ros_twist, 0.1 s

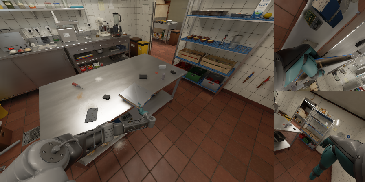R 555 -244 1107, 45 17 -88, 83 30 48, 96, tips 15 -12 123, 21 106 124, 4 106 126, -13 106 122. L 577 500 789, 27 89 35, -10 -34 94, 22, tips 15 -23 123, 22 -59 127, 6 -60 127, -12 -60 121. Base. Head 52 43. Camera 211 64 1496, 46 57 -68, 78 -62 0

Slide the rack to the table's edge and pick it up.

right_twist: {linear: {x: 0.000, y: 0.000, z: 0.000}, angular: {x: 0.00, y: 0.00, z: 0.00}}
right_gripper: {position: 0.096}
right_thumb: {thumb_x: 0.000, thumb_y: 0.000, thumb_z: 0.000}
right_index: {index_x: 0.000, index_y: 0.000, index_z: 0.000}
right_middle: {middle_x: 0.000, middle_y: 0.000, middle_z: 0.000}
right_ring: {ring_x: 0.000, ring_y: 0.000, ring_z: 0.000}
left_twist: {linear: {x: 0.001, y: 0.001, z: 0.058}, angular: {x: 0.15, y: -0.05, z: 0.00}}
left_gripper: {position: 0.007}
left_thumb: {thumb_x: 0.000, thumb_y: 0.000, thumb_z: 0.000}
left_index: {index_x: 0.000, index_y: 0.000, index_z: 0.000}
left_middle: {middle_x: 0.000, middle_y: 0.000, middle_z: 0.000}
left_ring: {ring_x: 0.000, ring_y: 0.000, ring_z: 0.000}
cmd_vel: {linear: {x: 0.000, y: 0.000}, angular: {z: 0.00}}
head: {pan: 0.00, tilt: 0.00}
